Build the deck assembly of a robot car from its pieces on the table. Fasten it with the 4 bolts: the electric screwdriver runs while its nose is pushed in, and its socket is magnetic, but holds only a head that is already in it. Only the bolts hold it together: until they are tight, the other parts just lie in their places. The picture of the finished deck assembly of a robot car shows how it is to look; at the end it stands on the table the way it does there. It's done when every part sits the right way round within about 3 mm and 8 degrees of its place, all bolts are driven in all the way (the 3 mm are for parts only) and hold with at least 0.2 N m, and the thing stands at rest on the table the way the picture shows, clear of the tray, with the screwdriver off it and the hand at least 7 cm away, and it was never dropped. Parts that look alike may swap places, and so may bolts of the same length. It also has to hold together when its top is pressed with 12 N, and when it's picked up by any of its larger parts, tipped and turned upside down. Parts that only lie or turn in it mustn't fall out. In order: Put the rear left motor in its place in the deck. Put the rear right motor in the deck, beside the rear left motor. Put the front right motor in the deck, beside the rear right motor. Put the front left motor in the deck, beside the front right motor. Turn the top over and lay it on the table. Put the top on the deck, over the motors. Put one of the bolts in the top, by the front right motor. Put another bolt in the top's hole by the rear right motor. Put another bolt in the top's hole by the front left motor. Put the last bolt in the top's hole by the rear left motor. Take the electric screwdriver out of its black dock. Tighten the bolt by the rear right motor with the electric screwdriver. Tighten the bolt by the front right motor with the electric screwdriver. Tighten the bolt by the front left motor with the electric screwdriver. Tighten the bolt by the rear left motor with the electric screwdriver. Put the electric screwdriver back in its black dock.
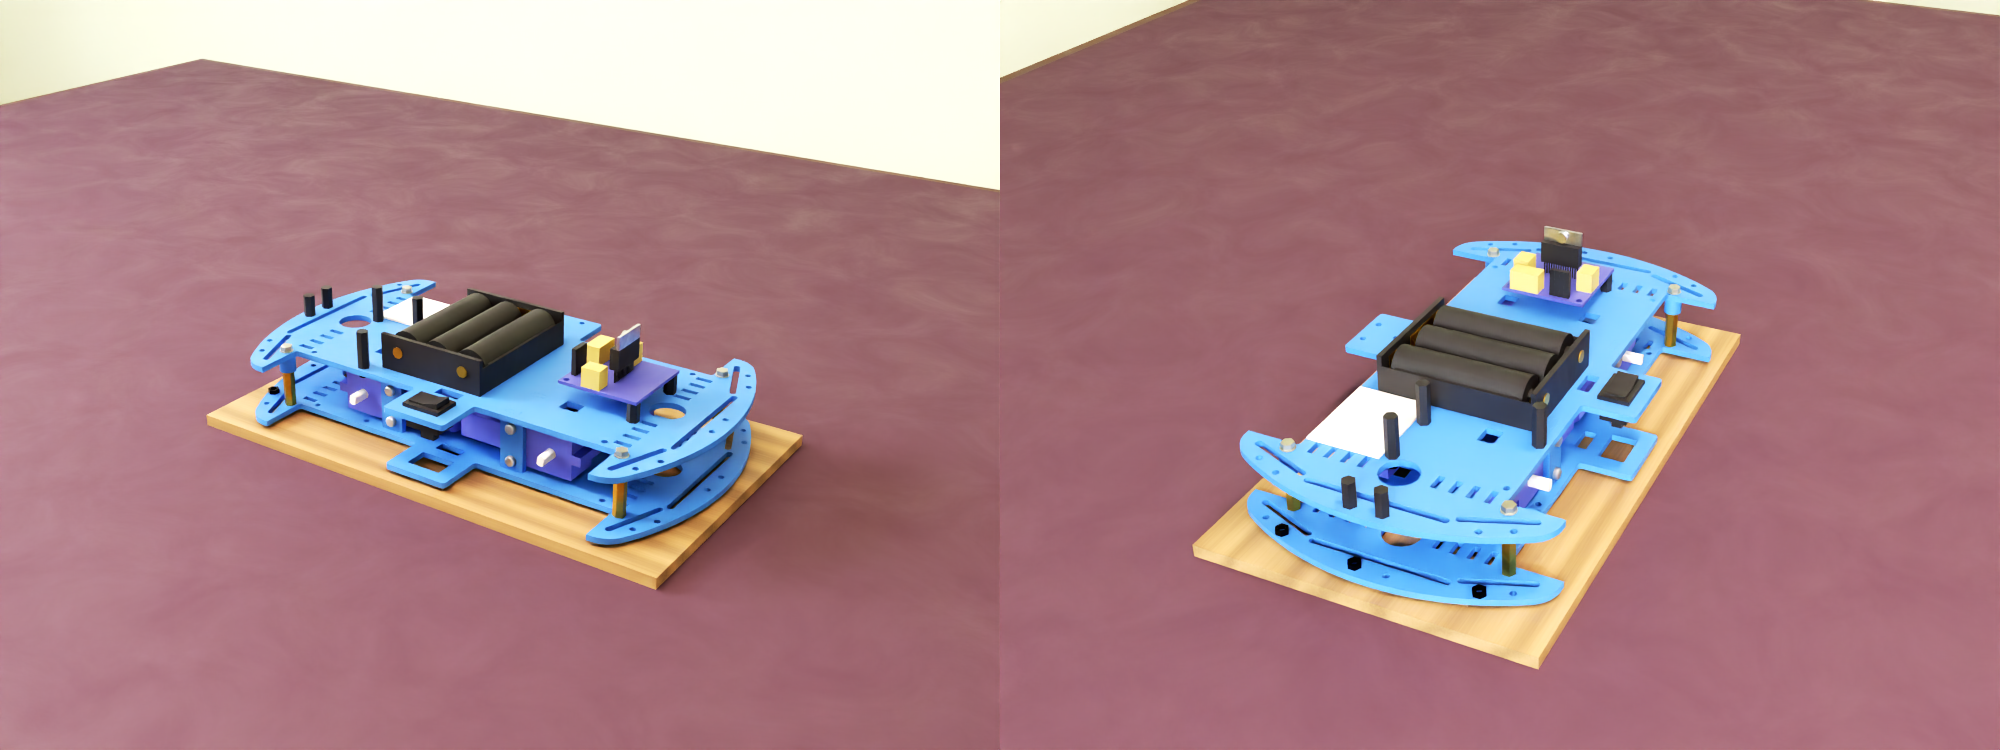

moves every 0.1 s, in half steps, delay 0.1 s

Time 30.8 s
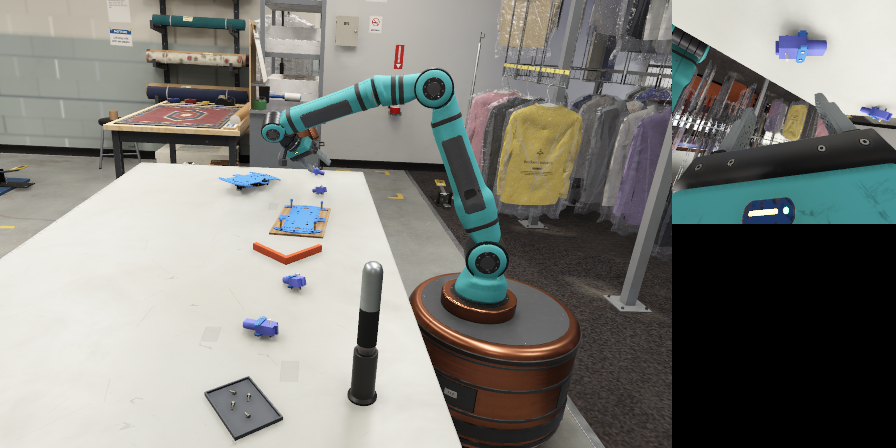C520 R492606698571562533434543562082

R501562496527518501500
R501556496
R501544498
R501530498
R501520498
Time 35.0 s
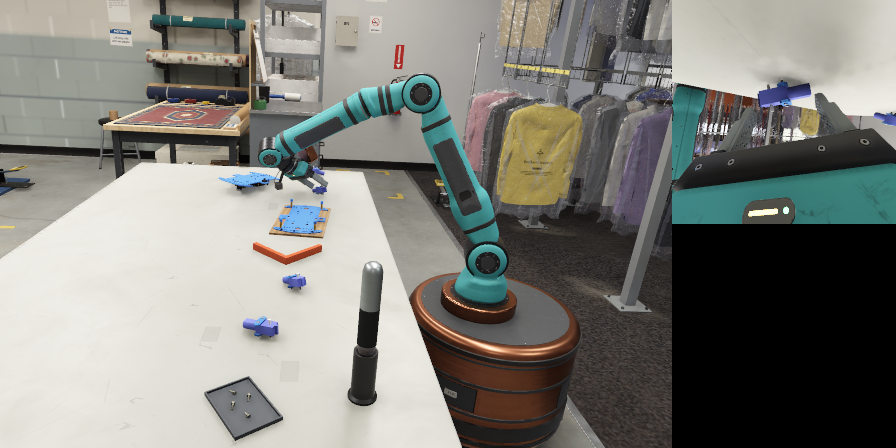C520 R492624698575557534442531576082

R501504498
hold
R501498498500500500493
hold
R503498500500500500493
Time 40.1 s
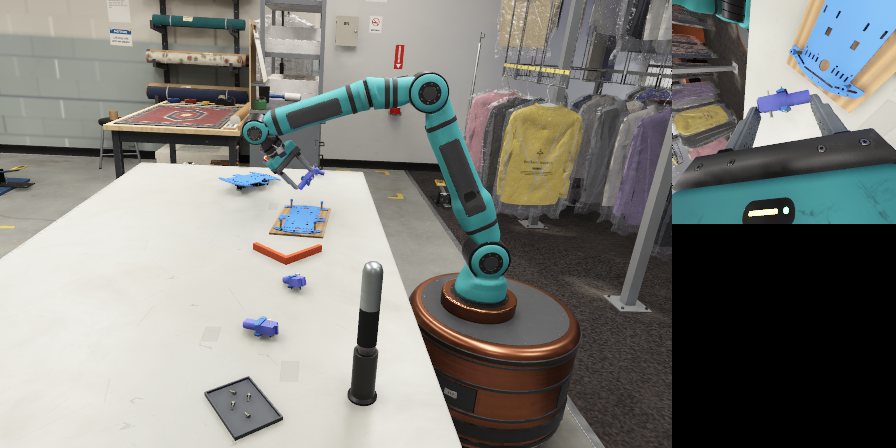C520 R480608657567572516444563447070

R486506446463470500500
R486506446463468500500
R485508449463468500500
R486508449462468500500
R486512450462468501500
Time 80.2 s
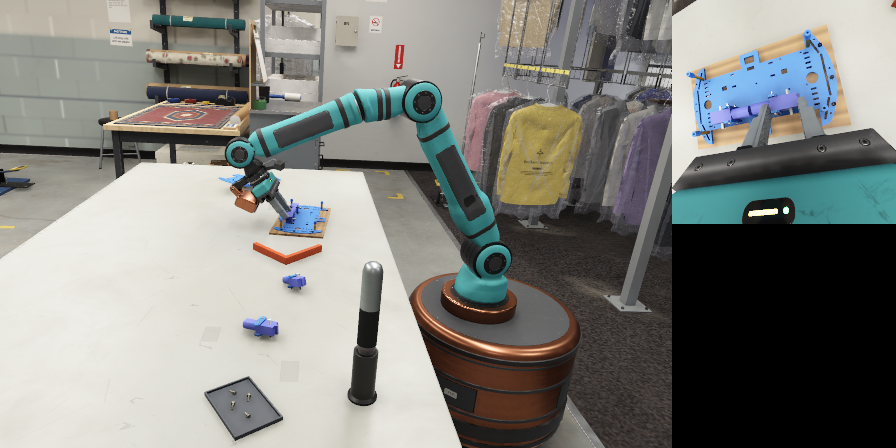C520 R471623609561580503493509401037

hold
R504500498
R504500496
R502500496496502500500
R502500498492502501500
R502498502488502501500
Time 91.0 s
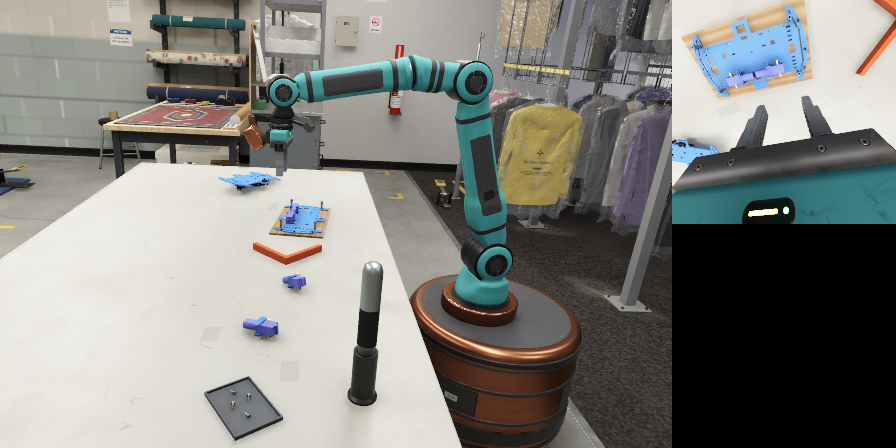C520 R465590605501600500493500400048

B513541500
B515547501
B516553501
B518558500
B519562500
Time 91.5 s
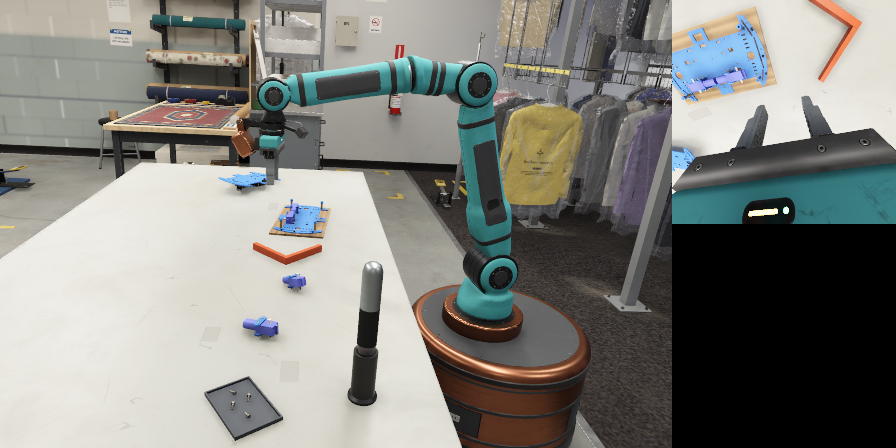C520 R462590579501600500493500400048

B520565501
B521567501
B521569500
B521569500
B521568501
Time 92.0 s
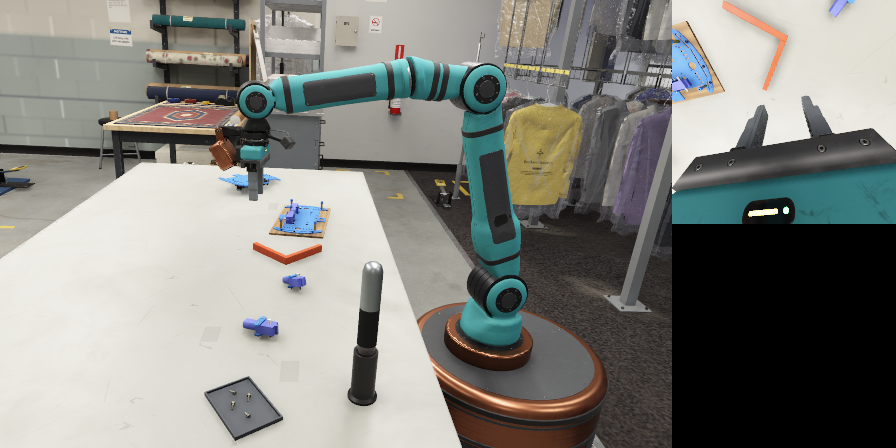C520 R456590542501600500493500400048

B521565501
B520562500
B518559500
B516555501
B515549501
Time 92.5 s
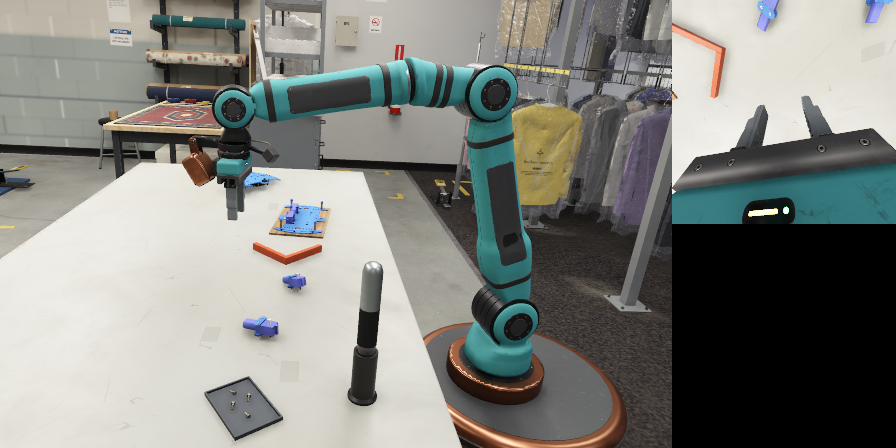C520 R451590506501600500493500400048

B514542500
B511535500
B508528500
B506520500
B504512500
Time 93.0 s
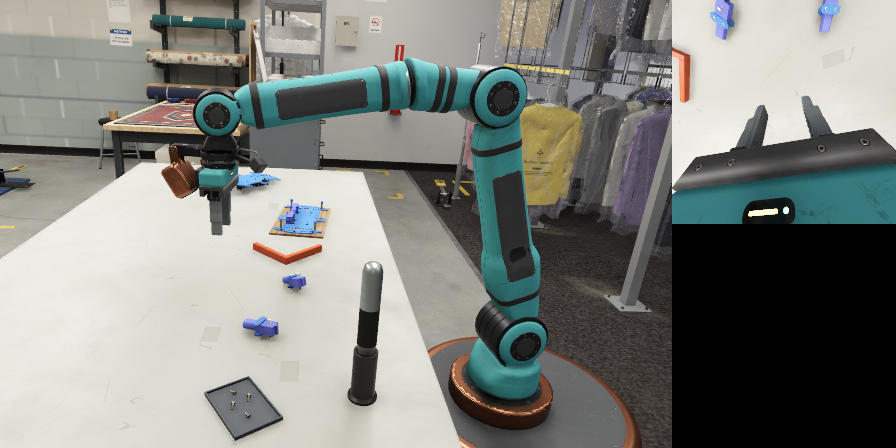C520 R448590486501600500493500400048

hold
hold
hold
hold
hold
hold
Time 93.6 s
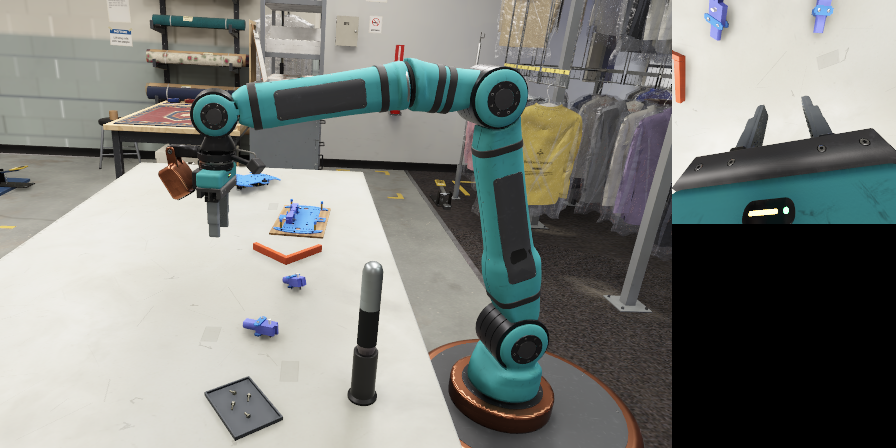C520 R448590484501600500493500400048

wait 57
R504492504500498500500
R510484505500494500500
R523476517500484500500
R542472532500474500509
R562470548500464500500
R576472558498458502508
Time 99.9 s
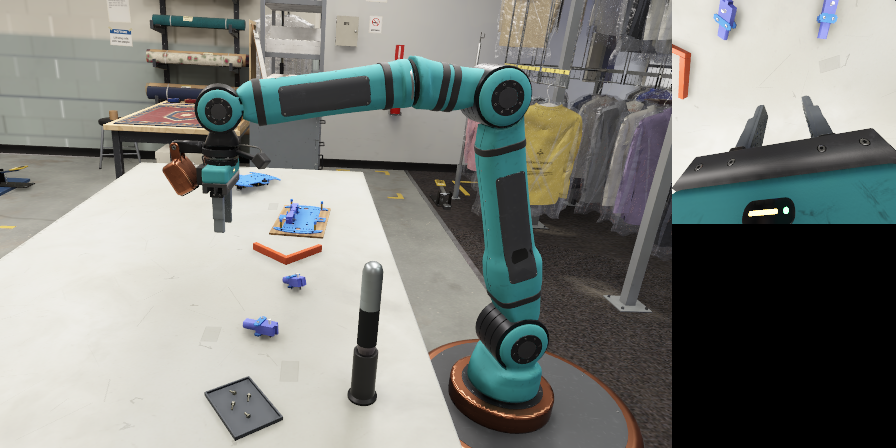C520 R451587486501600500500500400057

R589474565498454502500
R593478569498454500509
R596486574500454500500
R599496574500454500508
R598516574500454500500
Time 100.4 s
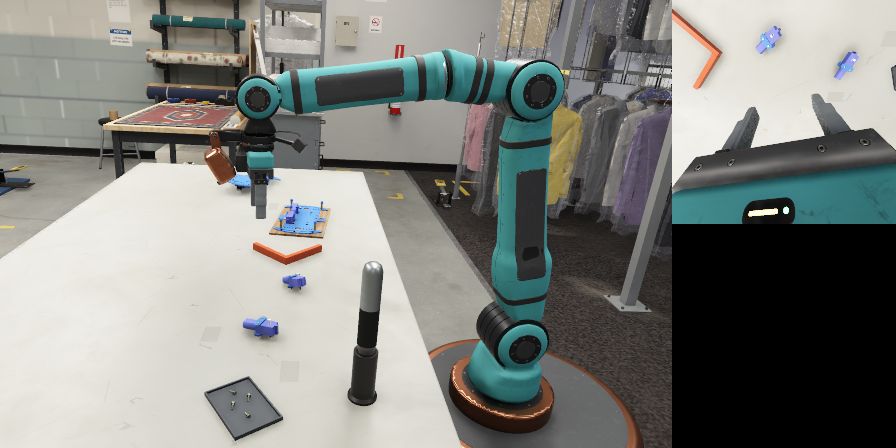C520 R467583499500600499531499405074

R595540570500456500500
R582568561500460500500
R568592551500464500500
R551610539500472500500
R539620528500478500500
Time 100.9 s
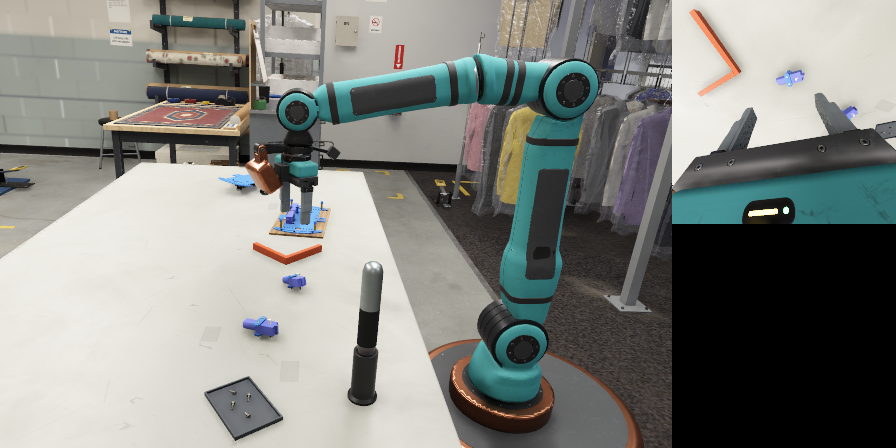C520 R485592512500600499557499418082

R527616518500486500500
R520604511
R512584505502496501500
R507564504
R504544501
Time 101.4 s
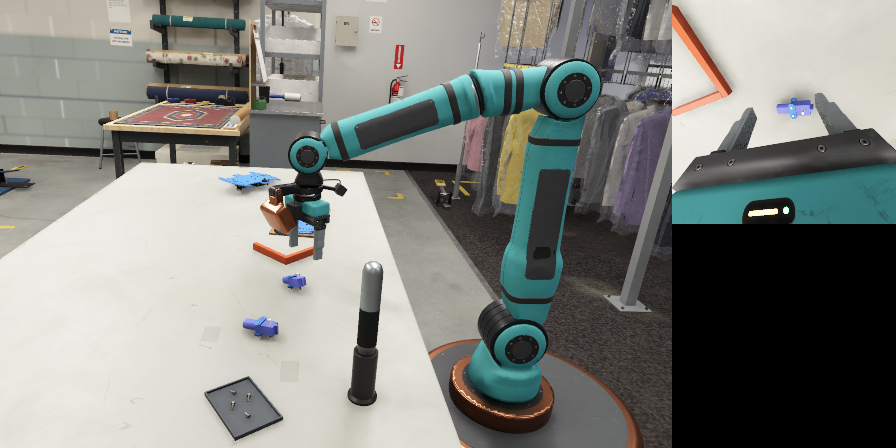C520 R490614516500600499566499425082

R504528501500500500500
R503516500
hold
hold
hold
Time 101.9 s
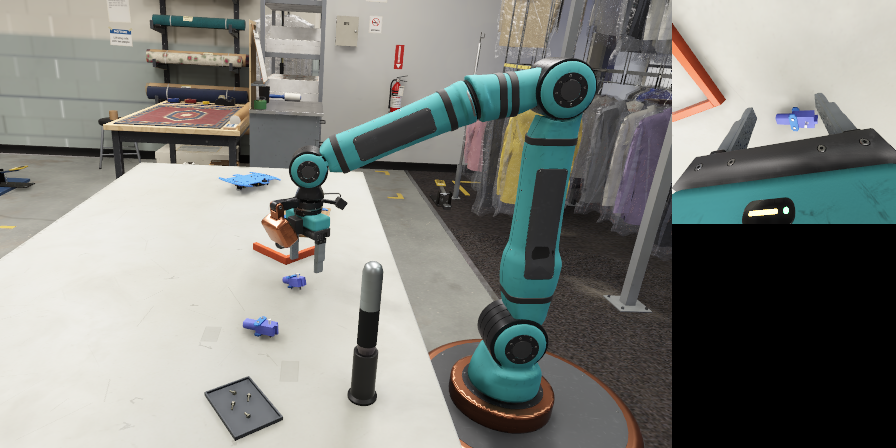C520 R490621517500600500566500425082

R502498501
hold
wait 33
R501498498500500500497
R500498497501500496507
R498498493505498488494
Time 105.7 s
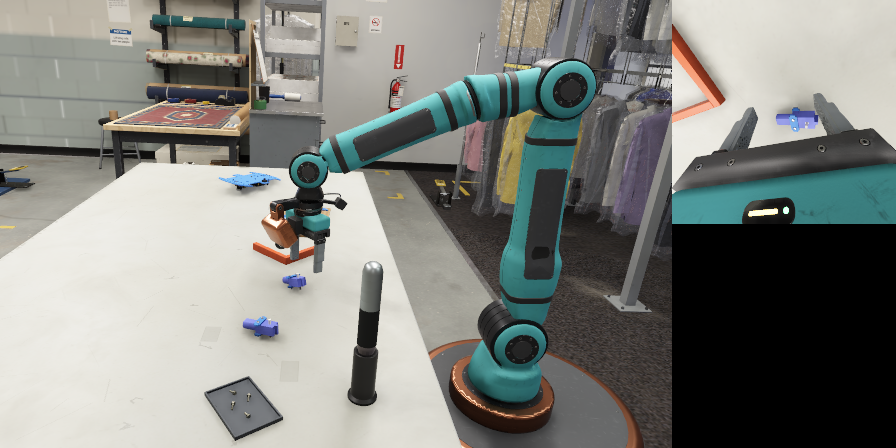C520 R490621517500600500566500425079

R496498486507496477500
R493498481511496467494
R489496477512496460500
R489494474513494455494
R489492471513494455500
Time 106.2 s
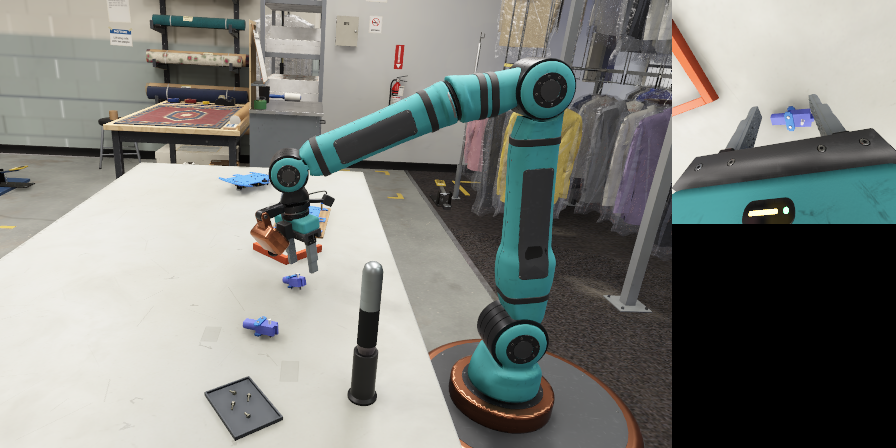C520 R489621513519598506567491426061

R489492474512494454494
R487492472512494454500
R487492472513494453496
R489492474512496457500
R490492478511496464500
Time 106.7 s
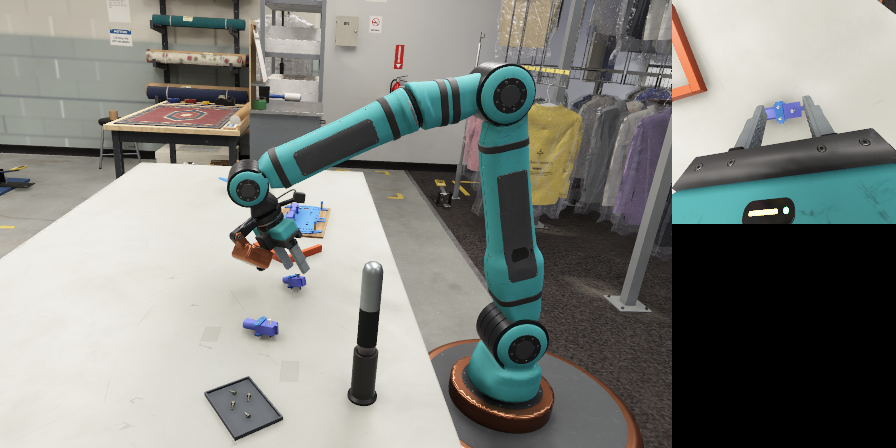C520 R486620508548586516565477428051

R493492483508498473500
R496494489507498480500
R498496493505498485500
R500496497502498491503
R500498500500500497500
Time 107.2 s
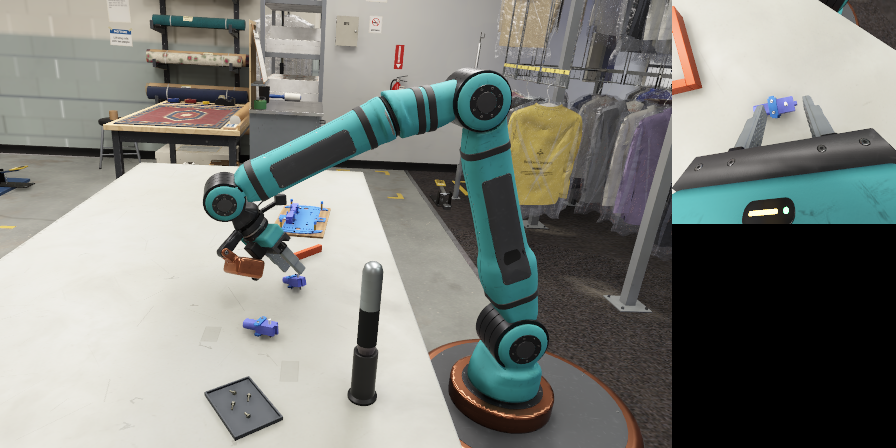C520 R485619505561576521562470427051

R500498500500500500497
hold
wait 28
R503498500
R504504501
R504512501
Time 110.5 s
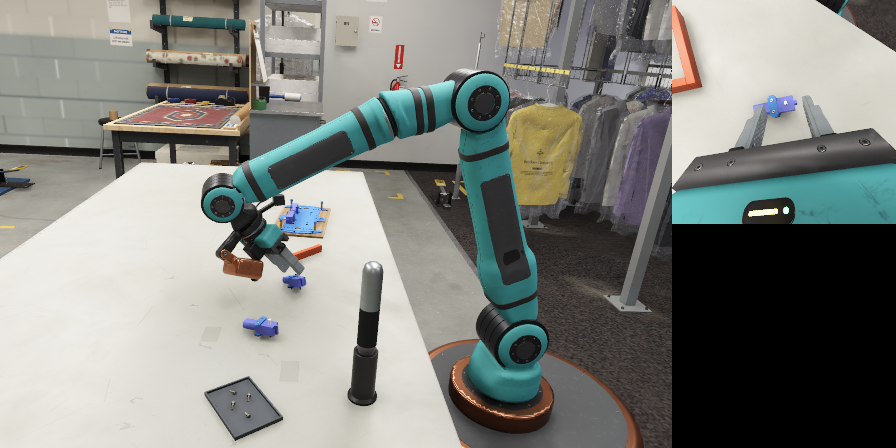C520 R484619505562576521562470427051

R504518501
R503522500
R503520500
R503516500
R502510501
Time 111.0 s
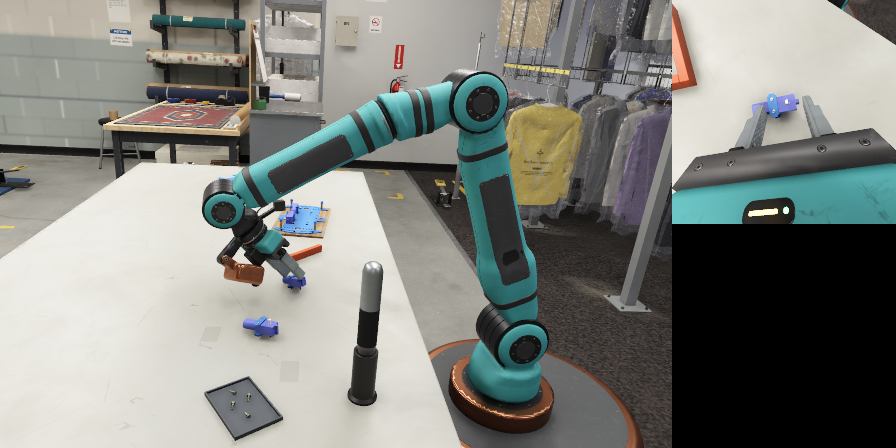C520 R485623505562576521562470427051

hold
hold
R503498500499500502460
R503498500499500502460
R503498500500500500460
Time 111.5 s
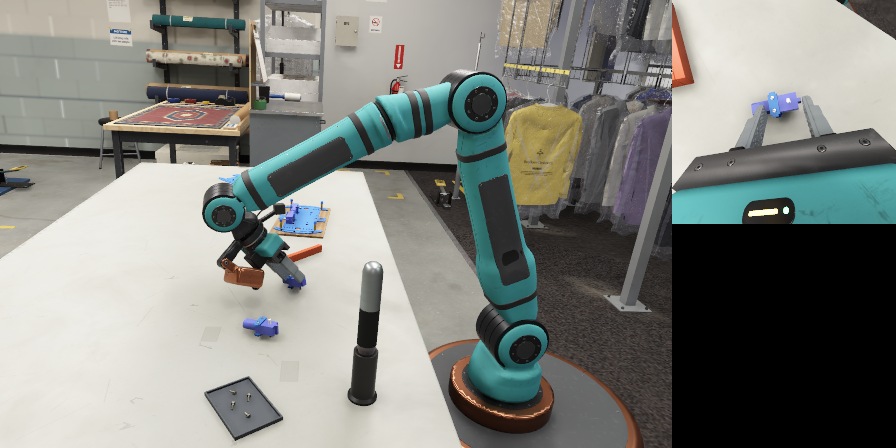C520 R485624505562576521562470427040

hold
hold
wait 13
R502496501
R502486501
R502472504500500503500
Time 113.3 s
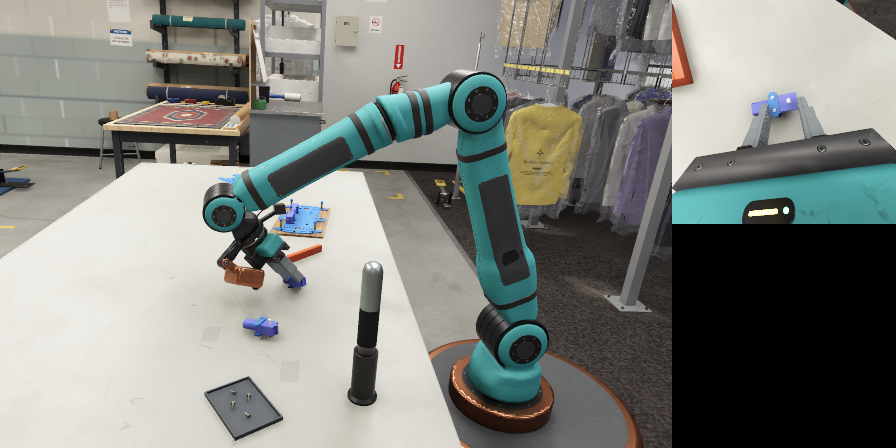C520 R485624505562576521562470427037

R501452514504502511500
R501438527506506521500
R504434545508508531500
R504438561509510539500
R504448573511512543500
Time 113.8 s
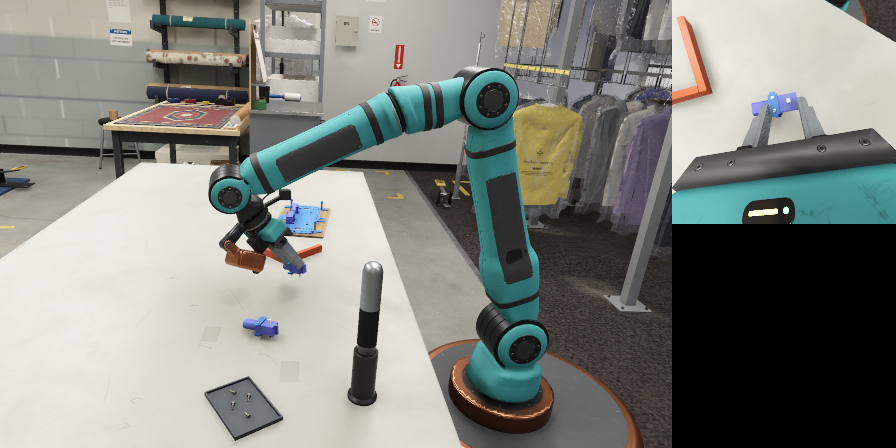C520 R485616508555581521562477425037

R504458581510514544500
R505466586509514546500
R505472592509514547500
R507478595507514548500
R506482598505516548500
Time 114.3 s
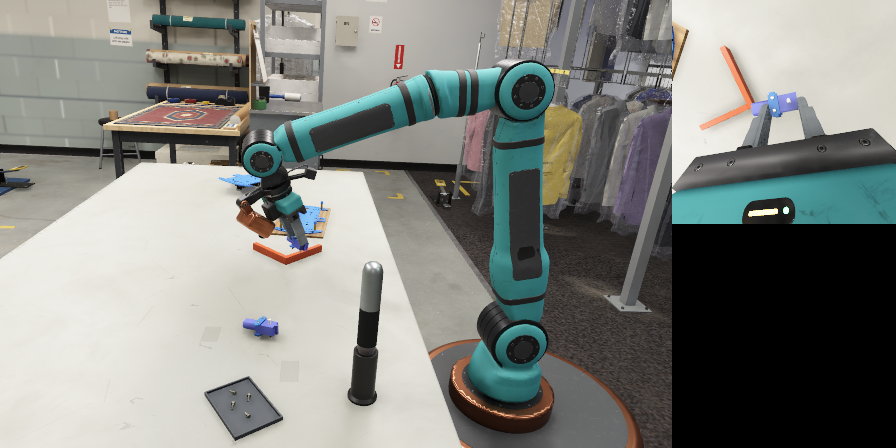C520 R486608524531592523558500419037

R509486598503516548500
R508488598503516547500
R508492600500516547500
R507494602499516547500
R508496603498516546500
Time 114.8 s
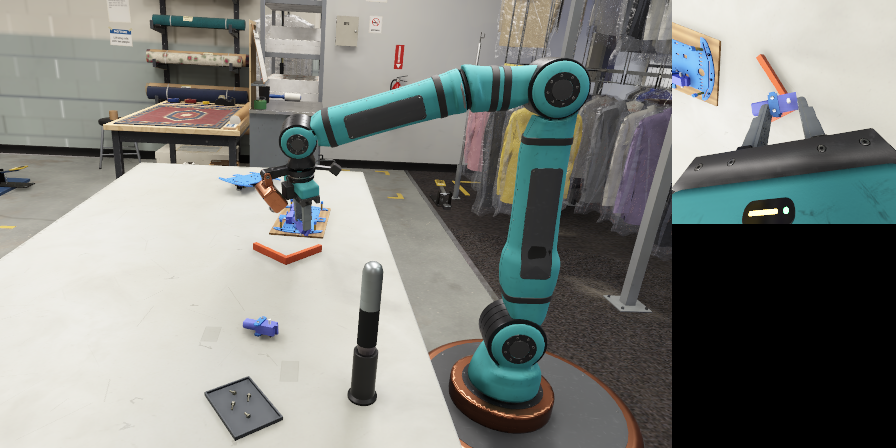C520 R487605544503597522545519413037

R508496604497516547500
R508498602495516546500
R507500604493516547500
R507500602493516546500
R507500602490516547500
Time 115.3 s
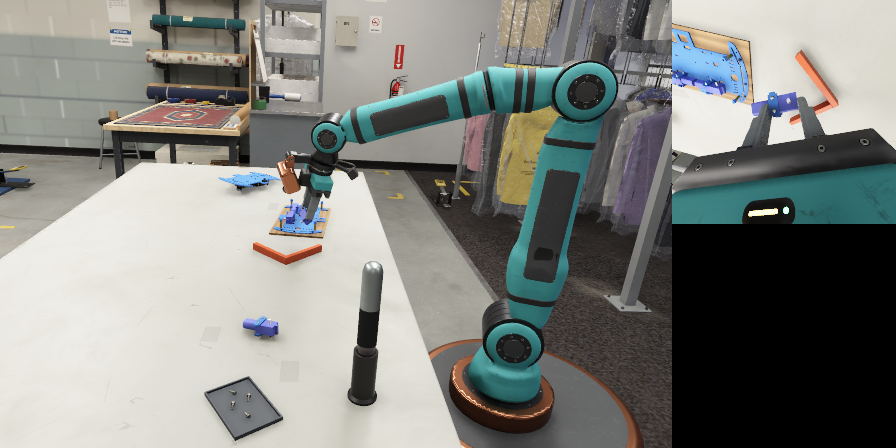C520 R488605565475595520528527408037

R507502601488516546500
R507504600488514546500
R507508599486514544500
R507508596486514544500
R508510593483514544500
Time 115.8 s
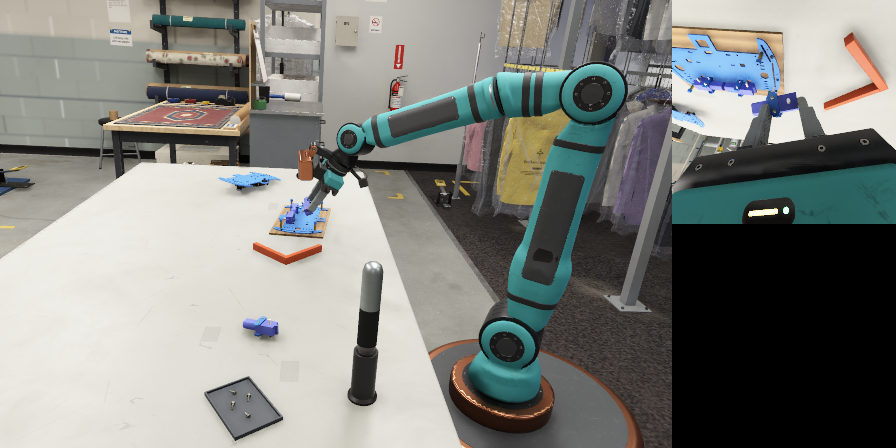C520 R489606585448584516510524404037

R508514589483512545500
R507520582482512543500
R507524576483510542500
R506528558488508532500
R505530540493506522500
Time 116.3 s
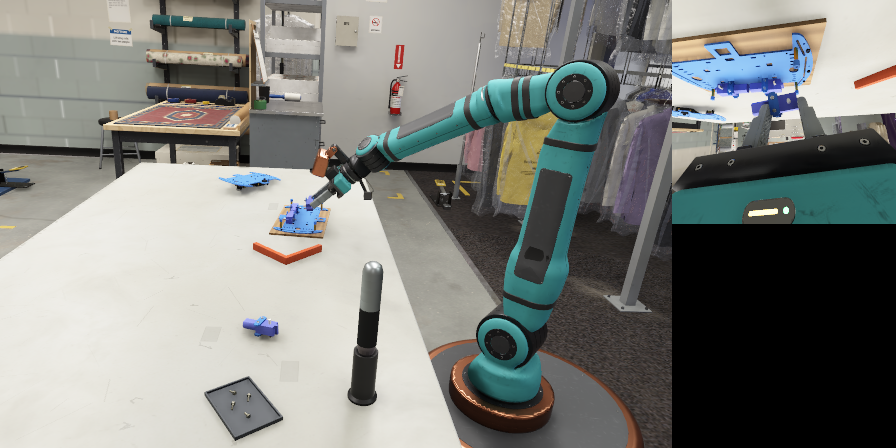C520 R490610602427567511497512401037

R503526522
R503520510498502506500
hold
hold
hold
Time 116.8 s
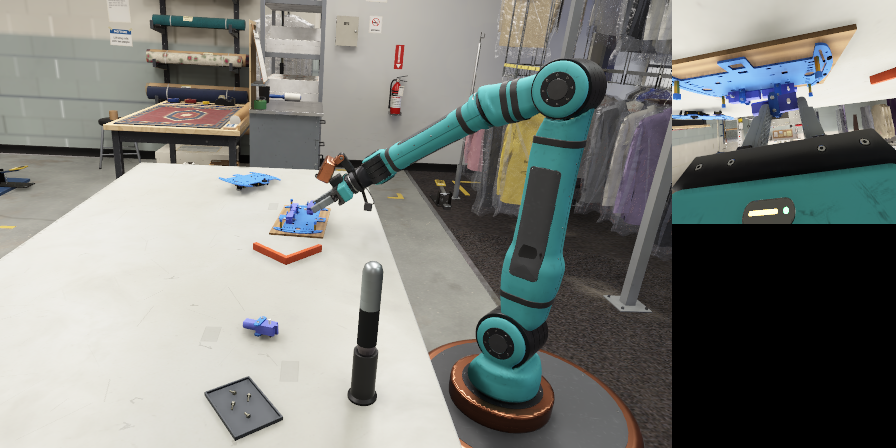C520 R490615607421560510493508401037

R502498498
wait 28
R502498500
R500500500
R500506502
R500518502
R502526502
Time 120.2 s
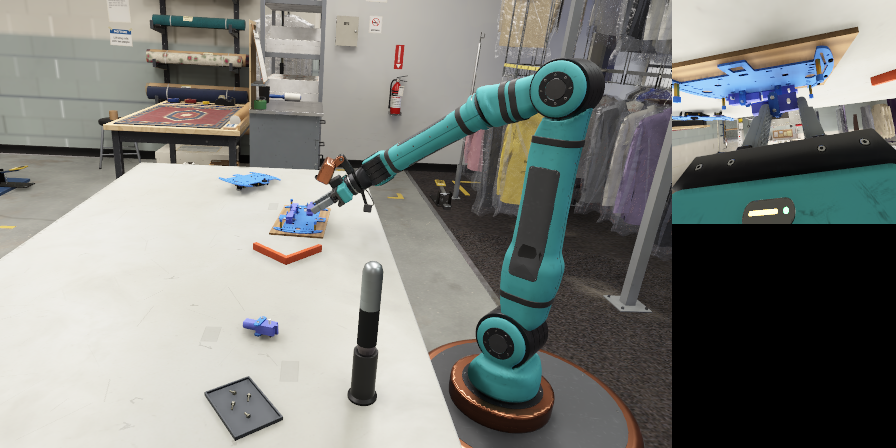C520 R490616608420560510493508401037

R502526502
R502520500
R502514500
R502510500502500498500
hold
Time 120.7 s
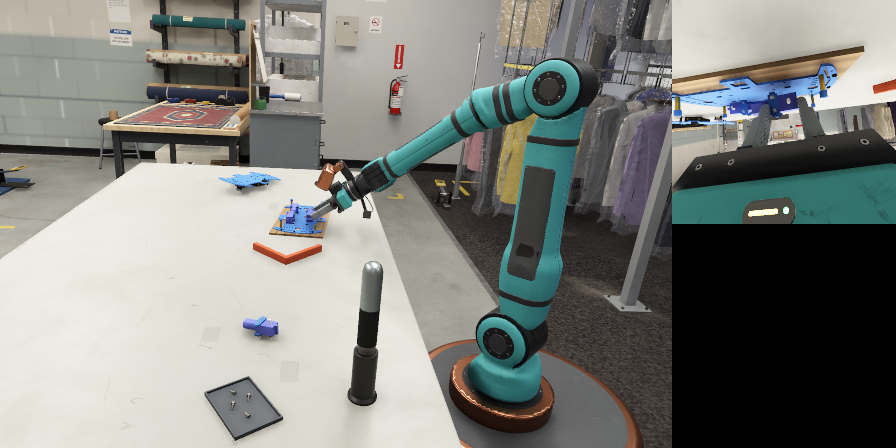C520 R490621608420560510493508401037

hold
R502498498500500500500
hold
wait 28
R502502500502500502500
R502504500504500502500
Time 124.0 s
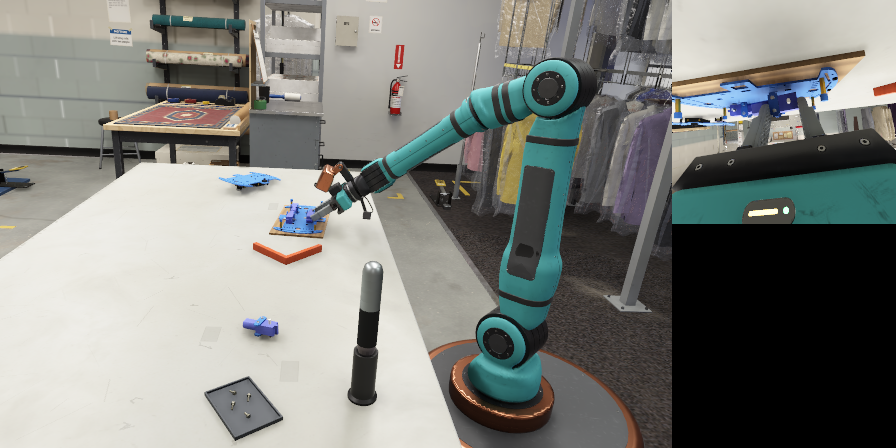C520 R490622608421560511493509401037

R502506500
R502504498
R502504498
hold
R504500498
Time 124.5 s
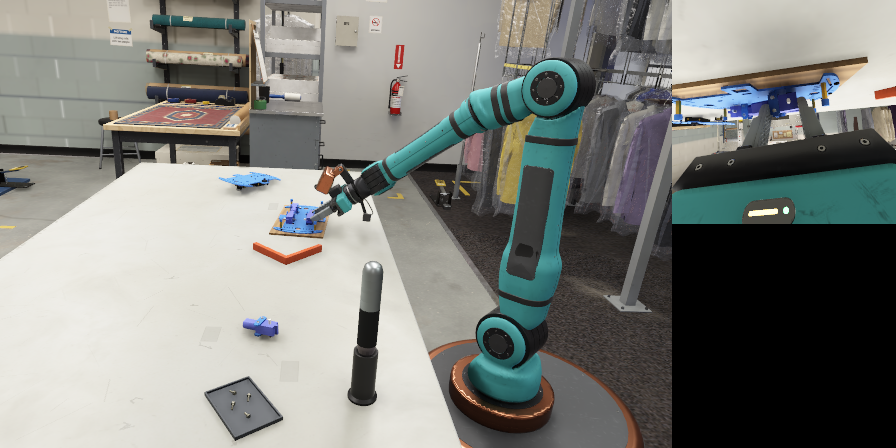C520 R490623608421560512493510401037

R504500498
R506500498
hold
R506500498
hold
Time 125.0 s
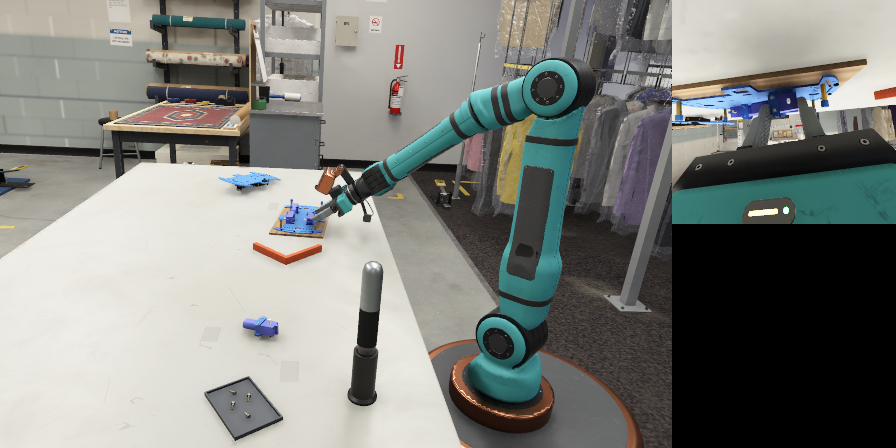C520 R490623608420559512493510401037

hold
R504498496
R504500494
R502500494498500498500
R502500496492500499500
R502498500488500499500
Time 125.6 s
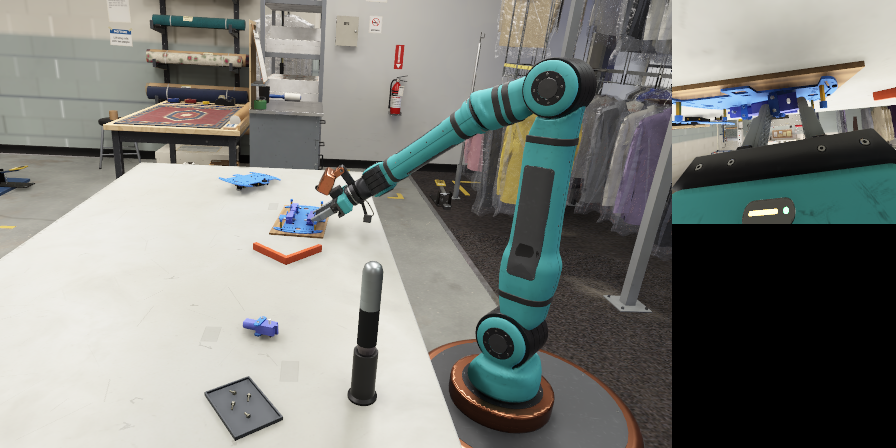C520 R491624607420559512493510401037

R502498500488500501500
R500498502488500501500
R500498502
R498498504494500500500
hold
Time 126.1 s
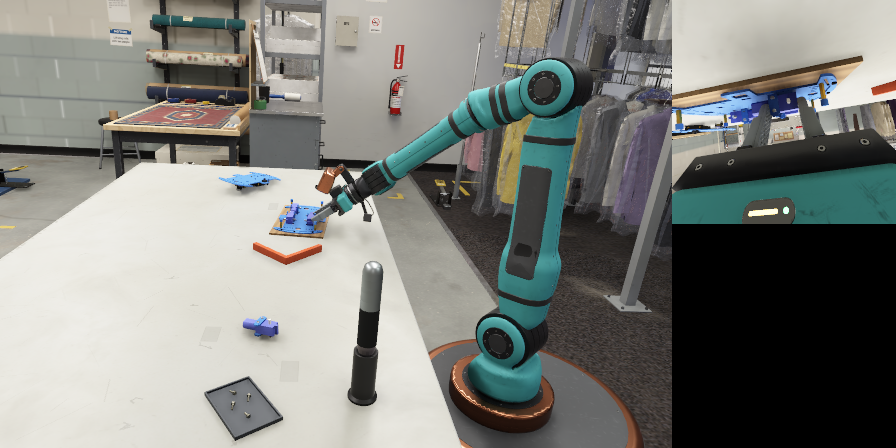C520 R490624608421560507493503400037

R500498502
hold
hold
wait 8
R500498502502500500515
R500498502502500500511
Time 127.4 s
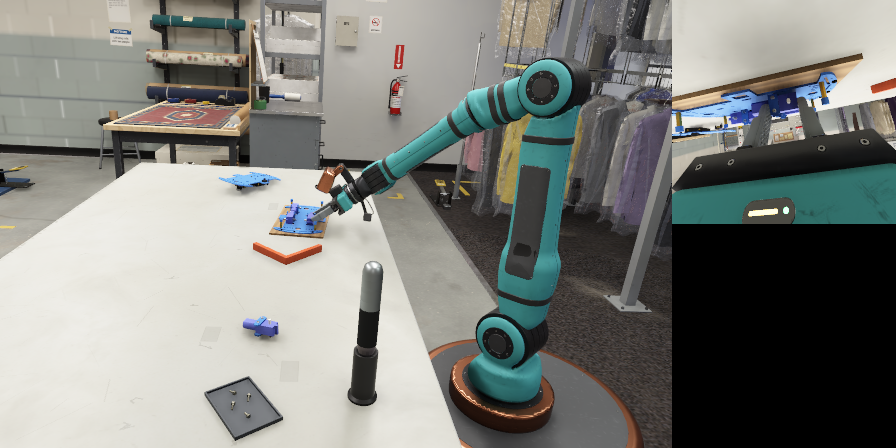C520 R490624608421561506494501400037

R500498500
hold
hold
hold
hold
